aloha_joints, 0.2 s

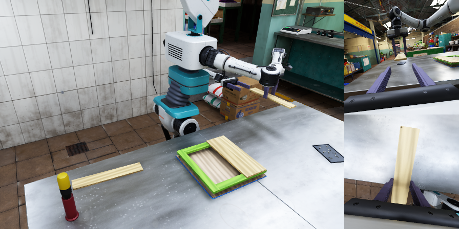R joints 72 75 -65 113 89 -99 127, 393 -376 930, 0 0 -100, -100 0 0, 56. L joints 45 25 -81 89 -12 28 -120, 390 -165 902, 0 -100 5, -100 0 1, 76. Torso joints 342. Base. Camera -860 -1298 1555, 46 75 -47, 86 -51 2
[0.782, 0.430, -1.420, 1.559, -0.217, 0.491, -2.090, 0.59, 1.250, 1.318, -1.127, 1.981, 1.550, -1.727, 2.218, 0.44, 0.342, 0.000, 0.000, 0.000]

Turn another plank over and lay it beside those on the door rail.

[0.780, 0.432, -1.419, 1.566, -0.218, 0.485, -2.092, 0.59, 1.250, 1.324, -1.126, 1.989, 1.551, -1.725, 2.219, 0.36, 0.342, -0.032, 0.000, -0.002]
